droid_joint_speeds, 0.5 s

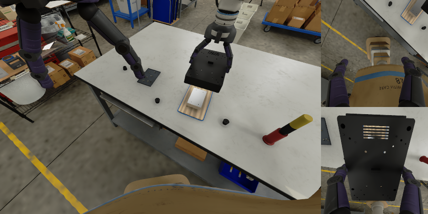R joints 127 10 -141 65 -66 50 -97, 495 -262 262, -1 0 -100, -55 -83 1, 122, tips 0 -70 147, 0 69 147. L joints 154 2 -99 91 -84 62 -93, 275 72 434, 0 0 -100, 0 -100 0, 126, tips 0 75 146, 0 -74 147. Torso joints 476. Base. Head -8 54. Camera 96 -11 576, 58 -9 -81, -15 -99 0

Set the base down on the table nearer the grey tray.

[-0.55, 0.11, 0.30, -0.19, -0.01, -0.51, -0.09, 0.14, 0.000, 0.000, 0.000, 0.000, 0.000, 0.000, -0.02, 0.01, 0.01, 0.02, 0.01, -0.02, 0.02, 0.00, 0.000, 0.000, 0.000, 0.000, 0.000, 0.000, 0.004, 0.000, 0.000, 0.000, 0.00, 0.00]
